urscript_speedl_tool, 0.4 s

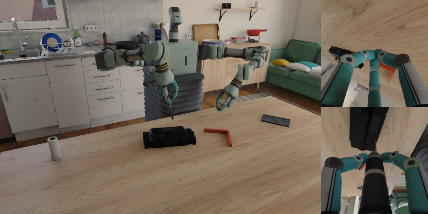R 37 411 1006, 21 97 11, 9 -13 99, 23, tips 0 -20 145, 18 10 146, -15 8 145. L 338 548 1193, -53 82 -23, 74 58 34, 0, tips 0 7 147, 4 -3 146, -5 -3 146. Base. Camera 625, 0 41 91, 100 1 0

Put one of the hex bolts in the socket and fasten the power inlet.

speedl(in_tool([0.146, -0.112, -0.033, 0.16, 0.23, 0.00]), a=5) # right
rq_move(240) # right
set_thumb([0.000, 0.000, 0.002]) # right
set_index([0.000, 0.000, 0.000]) # right
set_middle([0.000, 0.000, 0.000]) # right
speedl(in_tool([0.000, 0.000, 0.000, 0.00, 0.00, 0.00]), a=5) # left
rq_move(229) # left
set_thumb([0.000, 0.000, 0.000]) # left
set_index([0.000, 0.000, 0.000]) # left
set_middle([0.000, 0.000, 0.000]) # left
set_base([0.000, 0.000, 0.000])
